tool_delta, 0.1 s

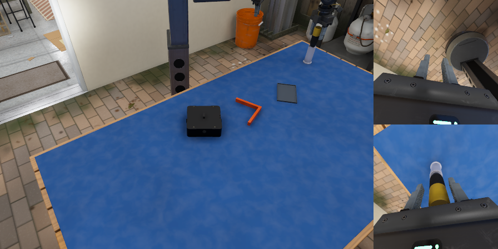R 694 705 1409, 0 100 -1, 41 0 -91, 58. L 447 742 1797, 0 100 0, -46 0 -89, 28. Base. Camera 873, -1 70 72, 100 2 0

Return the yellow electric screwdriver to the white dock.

R499500467500500500500 L499500500500500500519 B500500500
